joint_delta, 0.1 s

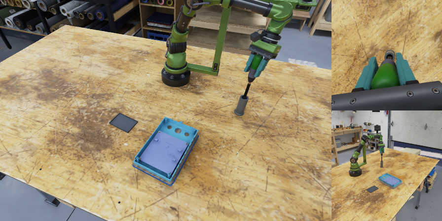R joints -34 27 58 86 -75 110 -90, 167 381 1007, 28 -17 -94, -50 -86 0, 37. Camera 924 304 1481, -65 -26 -72, -36 93 -2

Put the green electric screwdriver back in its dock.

R501508501511503483517491
